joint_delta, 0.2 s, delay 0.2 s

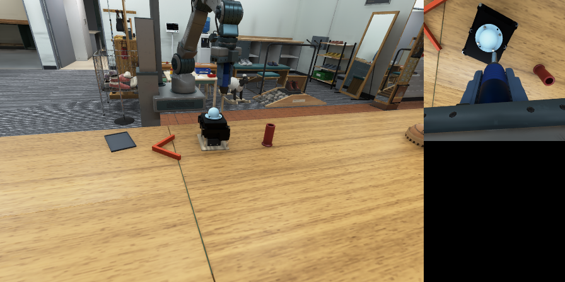R joints 70 29 -22 80 11 73 -26, 113 -553 269, 0 0 -100, 91 41 0, 33. Torso joints 454. Base. Camera -184 -1333 458, 28 84 -47, 95 -29 6

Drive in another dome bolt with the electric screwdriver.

R502498500512500490495467 B500500500
